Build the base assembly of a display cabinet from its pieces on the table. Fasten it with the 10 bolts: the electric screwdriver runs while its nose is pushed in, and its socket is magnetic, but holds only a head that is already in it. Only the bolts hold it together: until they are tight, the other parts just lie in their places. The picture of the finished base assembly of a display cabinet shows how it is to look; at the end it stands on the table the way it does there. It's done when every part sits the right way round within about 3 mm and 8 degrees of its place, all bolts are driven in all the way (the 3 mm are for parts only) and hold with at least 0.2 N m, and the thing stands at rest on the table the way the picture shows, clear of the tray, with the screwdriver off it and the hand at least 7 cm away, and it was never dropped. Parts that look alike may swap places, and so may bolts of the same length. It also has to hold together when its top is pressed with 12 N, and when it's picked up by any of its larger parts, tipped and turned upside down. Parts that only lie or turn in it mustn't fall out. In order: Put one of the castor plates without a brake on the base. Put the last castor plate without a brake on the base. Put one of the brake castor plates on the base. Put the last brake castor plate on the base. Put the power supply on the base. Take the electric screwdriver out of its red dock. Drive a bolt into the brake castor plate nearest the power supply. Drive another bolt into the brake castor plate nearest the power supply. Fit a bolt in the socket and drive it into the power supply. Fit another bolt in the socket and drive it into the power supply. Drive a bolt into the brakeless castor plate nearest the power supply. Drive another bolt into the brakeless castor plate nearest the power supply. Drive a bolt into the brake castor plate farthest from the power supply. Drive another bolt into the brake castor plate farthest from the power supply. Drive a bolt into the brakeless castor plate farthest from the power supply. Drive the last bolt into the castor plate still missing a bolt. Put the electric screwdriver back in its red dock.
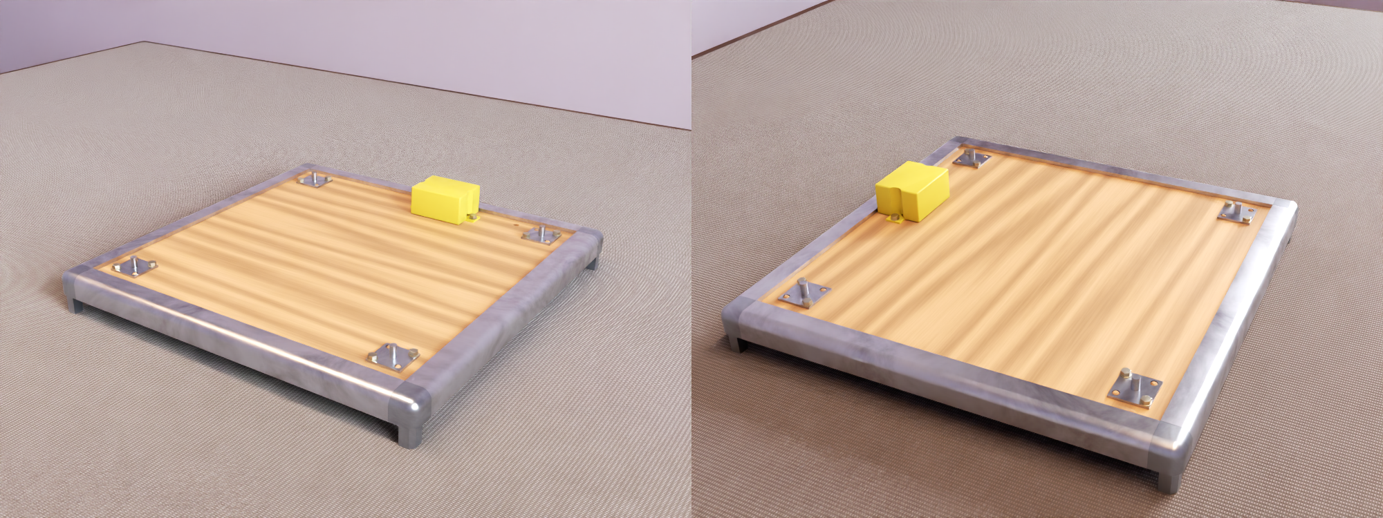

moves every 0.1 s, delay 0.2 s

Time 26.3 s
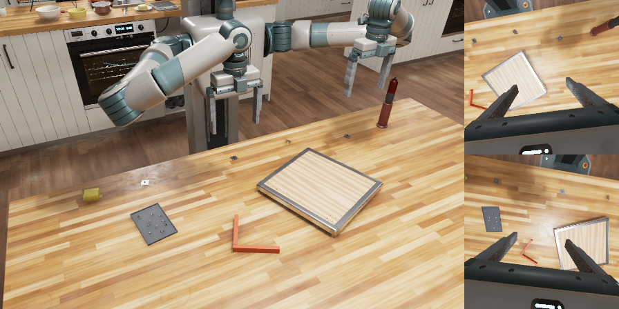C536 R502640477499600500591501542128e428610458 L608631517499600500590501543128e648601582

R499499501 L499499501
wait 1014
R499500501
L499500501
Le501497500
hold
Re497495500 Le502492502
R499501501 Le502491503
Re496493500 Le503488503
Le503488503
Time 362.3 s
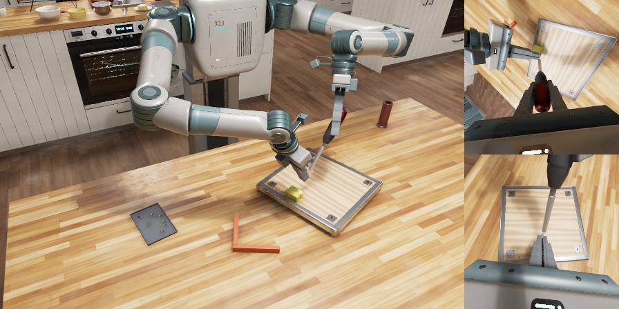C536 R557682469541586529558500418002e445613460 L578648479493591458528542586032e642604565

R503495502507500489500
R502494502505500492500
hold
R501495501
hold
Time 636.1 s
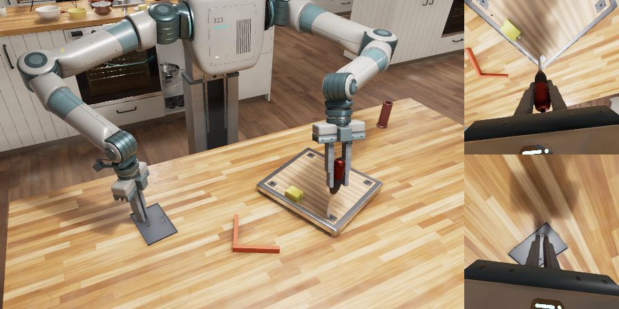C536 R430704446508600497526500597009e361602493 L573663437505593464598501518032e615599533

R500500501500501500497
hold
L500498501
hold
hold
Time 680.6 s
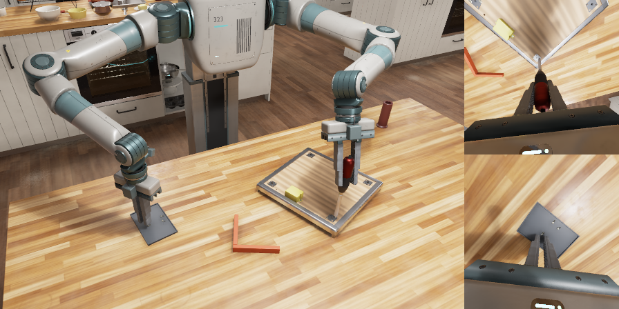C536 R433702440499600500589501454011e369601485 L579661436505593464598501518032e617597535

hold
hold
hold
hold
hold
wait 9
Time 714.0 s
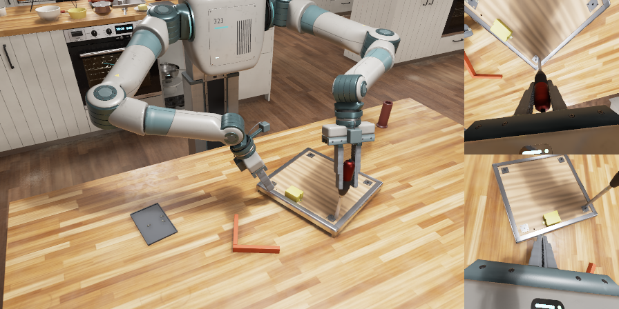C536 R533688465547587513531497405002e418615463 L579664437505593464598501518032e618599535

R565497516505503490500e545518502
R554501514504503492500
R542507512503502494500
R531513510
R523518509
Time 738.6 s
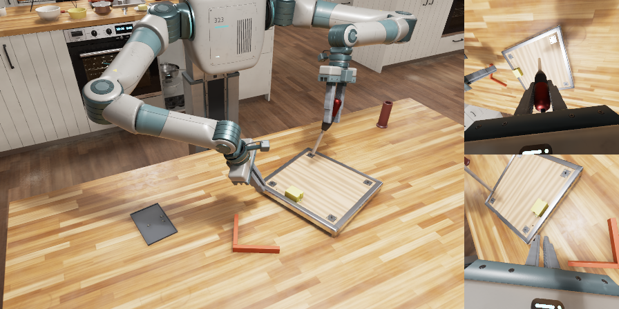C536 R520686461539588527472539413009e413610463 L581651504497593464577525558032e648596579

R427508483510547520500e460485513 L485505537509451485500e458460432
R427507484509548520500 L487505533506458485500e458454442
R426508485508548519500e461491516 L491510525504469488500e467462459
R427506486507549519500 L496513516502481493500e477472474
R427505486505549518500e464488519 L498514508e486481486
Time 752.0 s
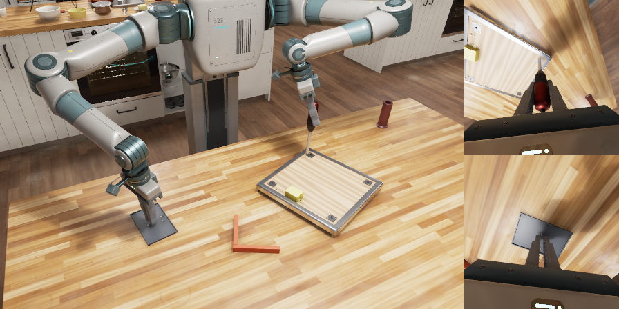C536 R438702441506600506427500568009e372600483 L573661521536593498508499600032e628579545

R500502501499499500500 L500502501
L500503502
R500501501
R500501501
hold
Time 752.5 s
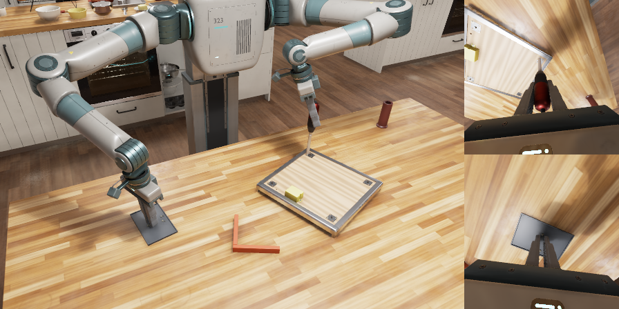C536 R438704441506600506425500566009e372601482 L574662521537593498508499600032e628580545

hold
hold
R501499501500500500497
hold
hold
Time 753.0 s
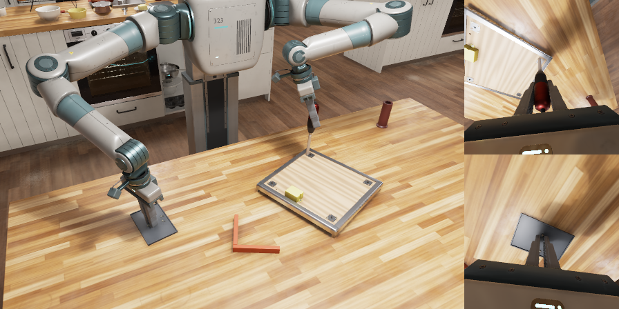C536 R438704441506600506425500566010e372601482 L574663521537593498508499600032e628580545

hold
R500499501500500500497
hold
hold
hold
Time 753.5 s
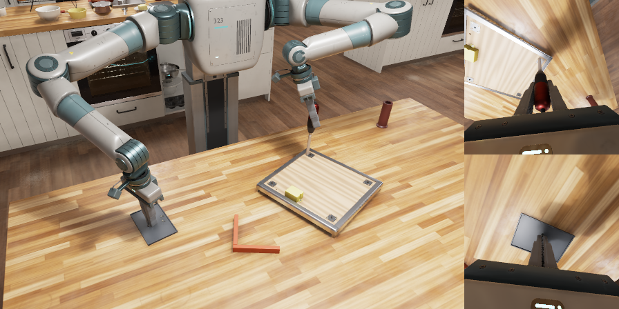C536 R438704441506600506425500566002e372601482 L574663521537593498508499600032e628580545

hold
hold
hold
hold
hold
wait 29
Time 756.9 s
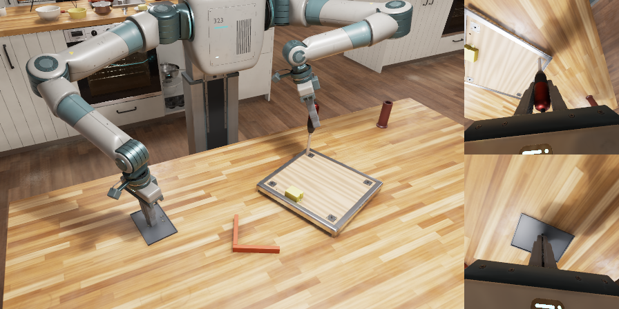C536 R438704441506600506425500566002e372601482 L574663521536593498508499600032e628580545

hold
R501495501 L501500501
R501489501 L501502501
R501478501 L501504501
R502468501500498500500 L501504501
R514465507500490498500 L501505501
R529469513501479495500
R545478521501468492500 L501504501
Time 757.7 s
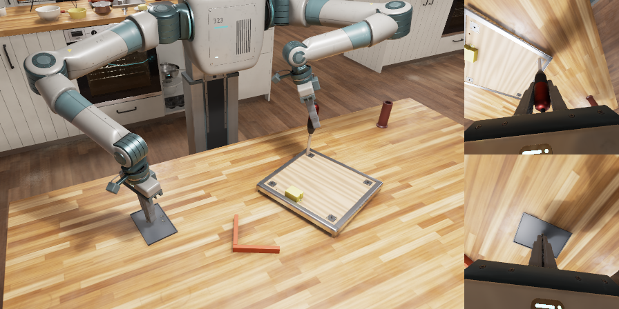C536 R438698441506600506424500565002e371599483 L574663521537593498508499600032e628581545

R557486527501459489500
R563492532500454486500e523503483
R565495534499452485500 L500503501499500500500
R566496534498451484500
R566495534497452483500 L500503501
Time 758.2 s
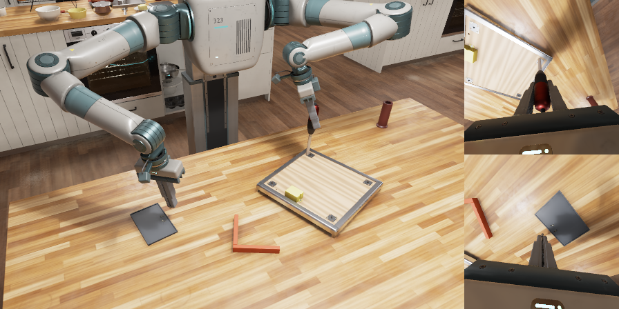C536 R457691449514598512404511524002e375599480 L574664521536593498508499600032e628581545

R567495534495452482500 L500503501
R567494534494453481500
R567494533493453481500e534511483
R567494532492453480500
R568494531491454480500 L501503501
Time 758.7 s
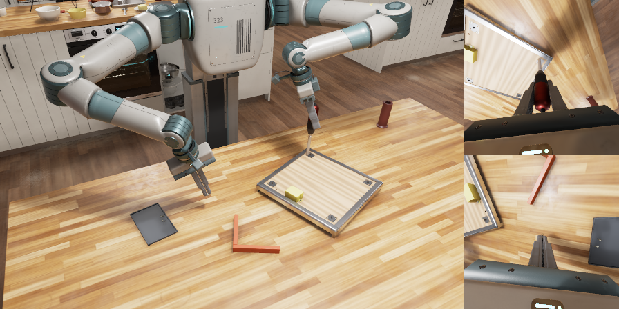C536 R482690462526595519414531461002e386602473 L574664521537593498508499600032e628581545

R568495532489454479500
R567496533488455478500
R567496533487456477500e541518487
R566496533487457476500 L500503501
R566495533486457476500
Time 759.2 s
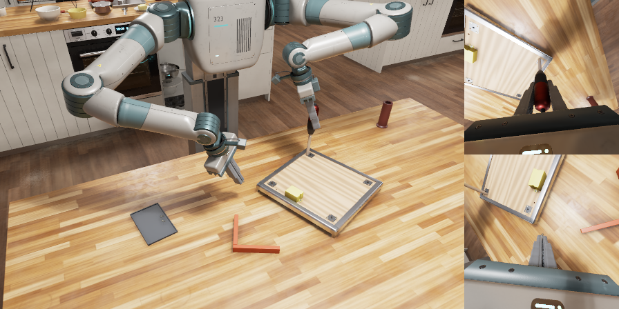C536 R508688474536589527464540416002e401608467 L574664521536593498508499600032e628581545

R566494532484458475500
R565495533483459474500 L500503501
R562497531483462475500
R559498529484465477500e543520498
R550502524487473482500
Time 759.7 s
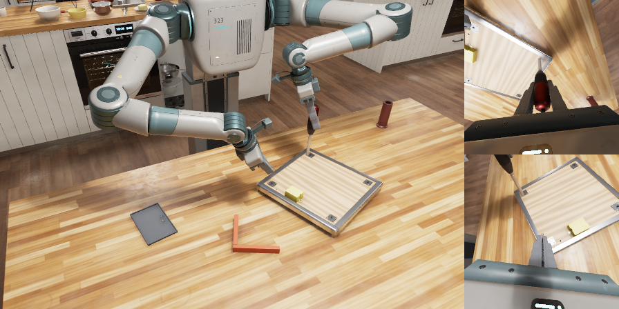C536 R534687486547582534528523407002e417615463 L574664521536593498508499600032e628582545

R540508519491482487500
R529515515
R522519512497496496500
R515518509
R509514506
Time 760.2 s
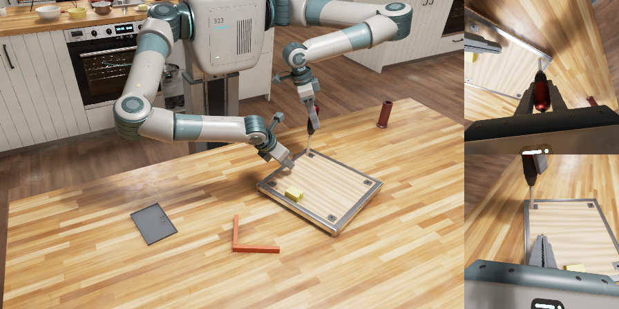C536 R551690494552577538557502418002e432623463 L574665521536593498507500600032e628582545

R504510503 L500503501
R502507502
R501505502 L499501501
R500505501 L499498501
R500504501 L499497501
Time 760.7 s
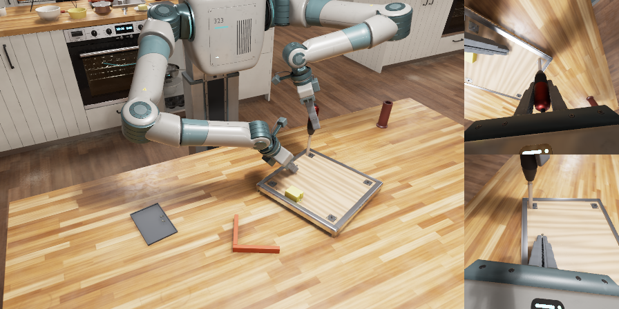C536 R554695496552577537558501418002e436627464 L574665521536593498508500600032e628582545

hold
hold
hold
hold
hold
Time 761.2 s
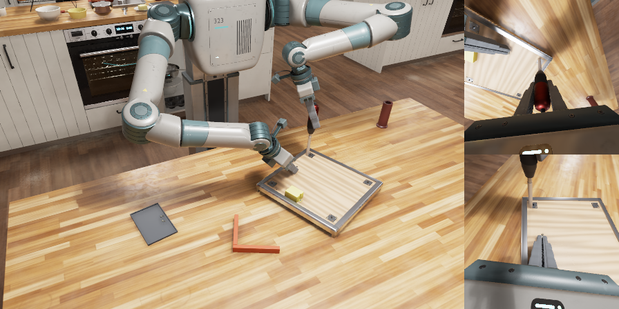C536 R554696496553576537557500418002e436627465 L574664521537593497508500600032e628581545

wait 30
L500498500
L500493500
L500486500e501488502
L499474500
L500466498497502502500
L502463492492506509500
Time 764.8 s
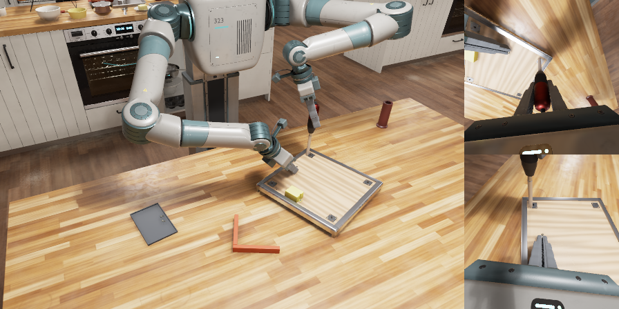C536 R554696496553576538558501418002e436627465 L574662521536593497508500600032e628581545

R499499501 L506464483486512516500
R499493501 L511468475478517524500e555496586
R498486500 L514473471474520526500
R496475499 L513480473475518523500
R493469497 L508487478480514518500
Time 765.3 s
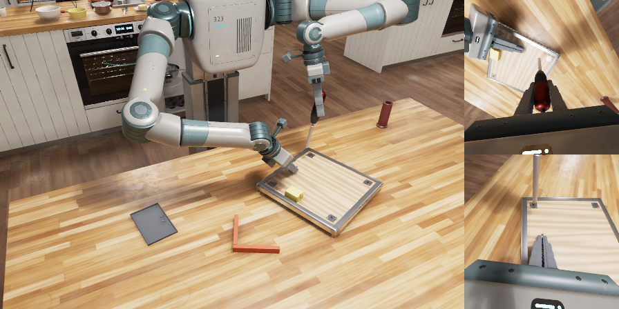C536 R554696496553576537557501418002e436627465 L575651517522596484517513598032e637573558

R492470494502500498500 L502496484487509511500
R492476494503500497500 L497503489493505506500
R498483498 L496504493
R506487503502500497500
R512490507
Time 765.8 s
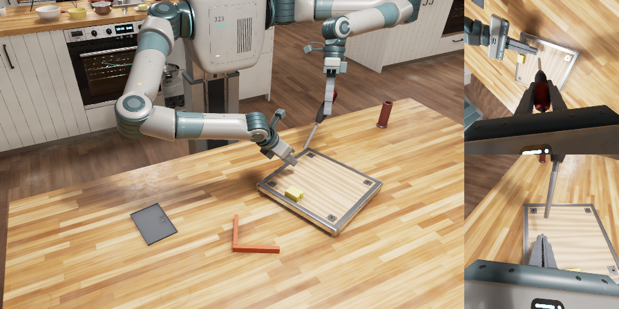C536 R552686494554575538557501418002e432622463 L578647508494591458527542587032e650580584

R513491508
R509494506
hold
hold
hold
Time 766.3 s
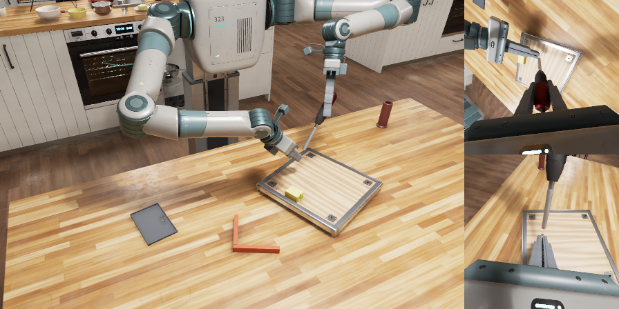C536 R556682496555574539557501418002e434622463 L578648507494590458527542586032e650581584

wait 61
R500498502501500498500
R502496503504500493500
R503495504508500489500
R504493504510500486500
R504493503509500487500
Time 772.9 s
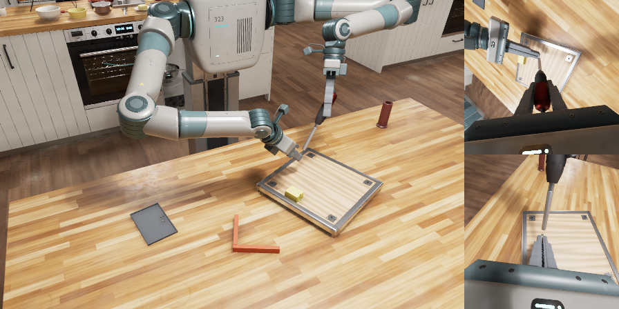C536 R556682496556572540557500418002e434622463 L578648507494590458527542586032e650581584

R503494502506500490500
R502495501
R501497501
R501497501
hold
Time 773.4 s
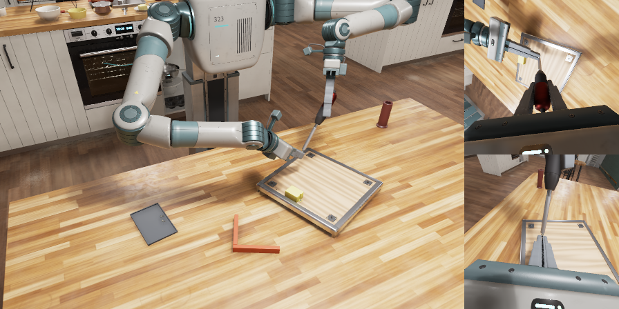C536 R558680497566559547558500418002e429631467 L578648507494590458527542587032e650581584

R500498502
R500498502
hold
R501498502
R501499502499500502500
R500499502497500505500
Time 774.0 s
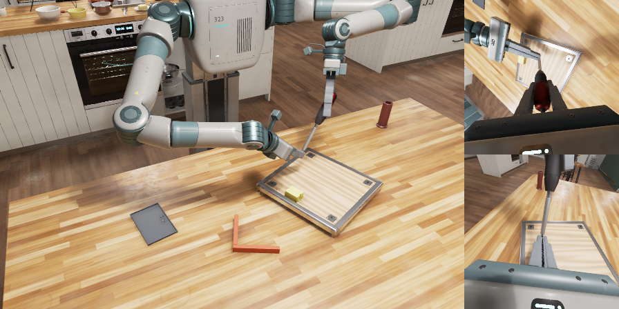C536 R558680497566558547558500418002e429631467 L578648507494590458527542586032e650581584

R500498501495500507500e514480489 L498498501498503500500
R499498501493500509500 L498498500496508498500e502502507
R498497500493500510500 L497498498492516496500
R497497500493500510500 L497497497488525493500
R497497499493500509500 L496496497485531491500
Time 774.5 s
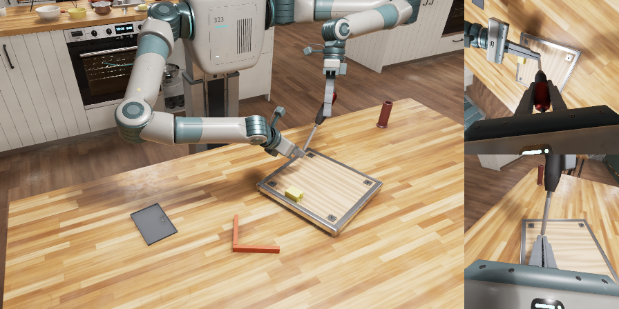C536 R559680498562564544558500418002e432626464 L578648507494590457530543585032e650581585

L496496497483535489500e508509531
R499498501 L495496498482537488500
L495496498482538488500
L494495498482539488500
R499498501500500500500 L493495498482539488500e505503531
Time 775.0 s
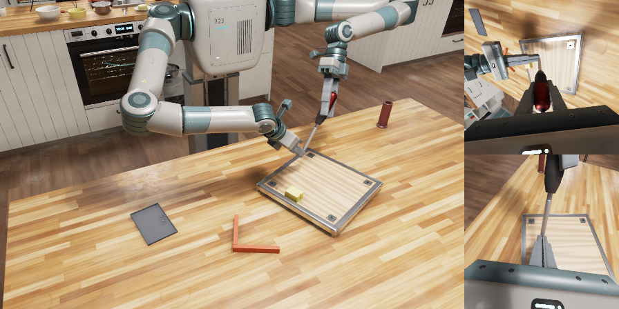C536 R558679497555574539558500418002e437619462 L577647506485582445564551558032e653584595

L493495499482539488500
L493496500481538487500
L493497501482537488500
L494497501482535489500
L495497501486529491500
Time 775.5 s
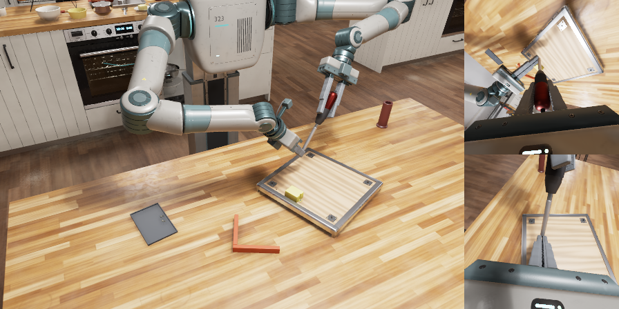C536 R558679497555574539558500418001e437617462 L575646504467572438589545505032e655586607

L496497500490519494500
L497497500
hold
hold
R499499501
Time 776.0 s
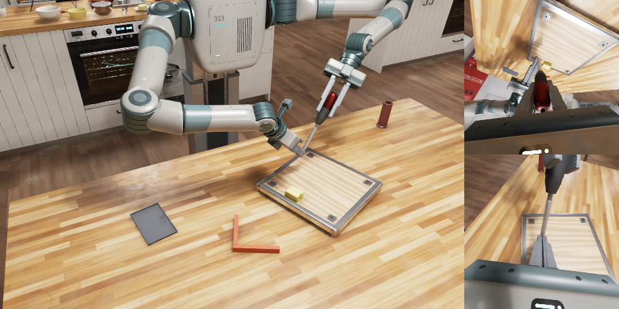C536 R558679497555574539558500418001e438617462 L574645504453565441588532466032e655585611

hold
hold
hold
hold
hold
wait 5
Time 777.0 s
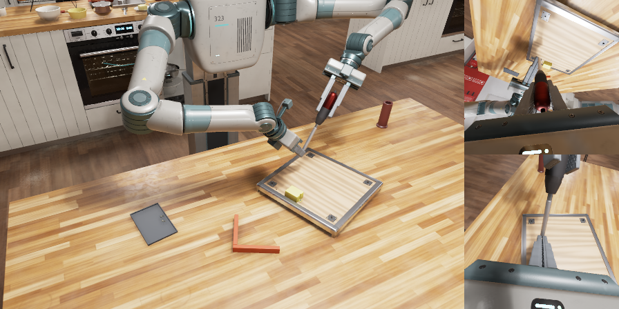C536 R558679497555574539558500418001e438617462 L574645504453565441588532465032e655585611

hold
hold
hold
hold
hold
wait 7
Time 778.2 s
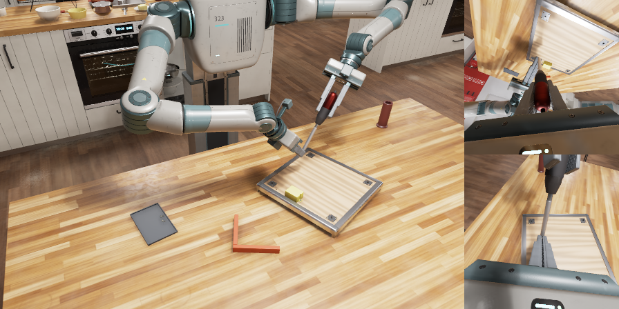C536 R558679497555574539558500418001e438617462 L574645504453565441588532465032e655585611

hold
hold
hold
hold
hold
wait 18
